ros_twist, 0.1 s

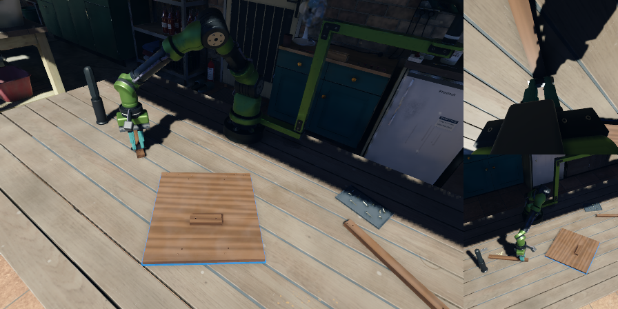R 357 -223 33, 0 0 -100, -83 55 0, 17. Camera 792 431 593, -67 -40 -62, -57 82 8

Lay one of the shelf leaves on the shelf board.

twist: {linear: {x: 0.001, y: 0.028, z: 0.075}, angular: {x: 0.00, y: 0.00, z: -0.10}}
gripper: {position: 0.010}
